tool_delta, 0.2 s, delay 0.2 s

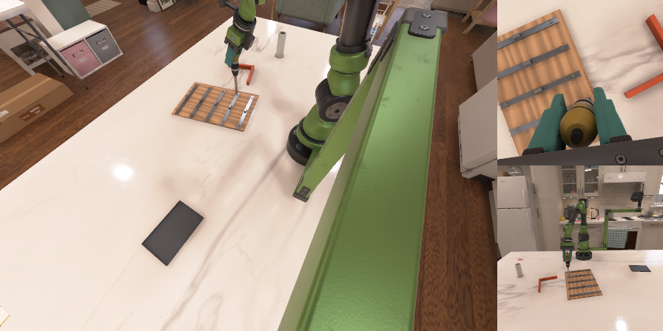R -61 369 666, -35 91 21, 51 -1 86, 33. Camera 530, 0 87 50, 100 0 0

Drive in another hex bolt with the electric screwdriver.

R498499503500500500490
